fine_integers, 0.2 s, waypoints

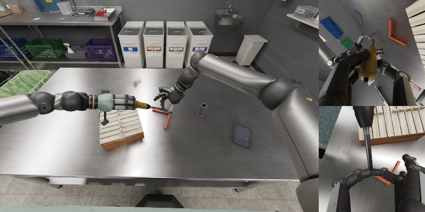R 575 -7 168, -16 50 -85, 95 30 0, 0, tips 0 -9 129, 23 78 145, 0 5 130, -23 78 145. L 527 141 263, 33 -85 -41, 46 53 -71, 30, tips 0 19 143, 23 -13 144, 0 -29 146, -23 -14 145. Base. Camera 134 3 698, 66 1 -75, 2 -100 0
57514,-678,16778,-15667,-21474,-4510,0,0,-868,12887,2303,7804,14488,0,455,13043,-2303,7790,14483,52714,14096,26264,3395,22372,-12611,2999,0,1882,14348,2303,-1276,14393,0,-2886,14608,-2303,-1405,14485,0,0,0

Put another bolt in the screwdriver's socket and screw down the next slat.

57426,-306,17037,-15604,-21485,-4551,0,0,-370,12589,2303,7852,14462,0,-405,12524,-2303,7881,14484,52696,13933,26212,3394,22369,-12610,1530,0,-816,12994,2303,-655,14197,0,286,13466,-2303,-721,14198,0,2,-2
